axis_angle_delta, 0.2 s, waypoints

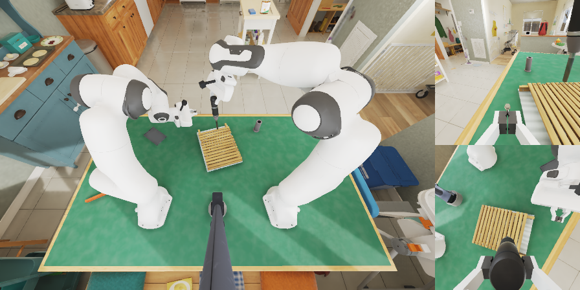R 506 17 1104, -39 33 -86, 85 49 -19, 36. L 587 151 917, 26 -96 -14, -97 -26 0, 2. Head 0 60. Camera -93 0 1656, 50 0 -87, 0 -100 0

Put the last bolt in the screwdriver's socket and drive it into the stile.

right position: 2.9 4.1 2.5; rotation: 0.55 -0.83 0.00 3.6; gripper: 2.6
left position: 0.0 0.0 0.0; gripper: 0.0
head: -0.1 0.0
